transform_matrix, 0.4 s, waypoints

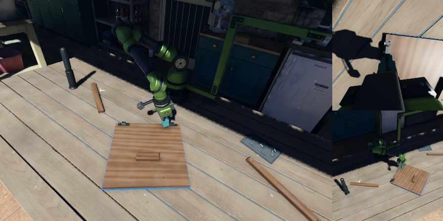R 262 114 28, -18 11 -98, 57 82 -1, 6. Camera 792 431 593, -67 -40 -62, -57 82 8
matrix: -0.802 0.570 -0.177 0.262 0.559 0.821 0.114 0.114 0.210 -0.008 -0.978 0.028; gripper: 0.006

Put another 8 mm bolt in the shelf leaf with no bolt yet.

matrix: -0.802 0.570 -0.178 0.262 0.559 0.822 0.114 0.114 0.211 -0.008 -0.977 0.036; gripper: 0.022
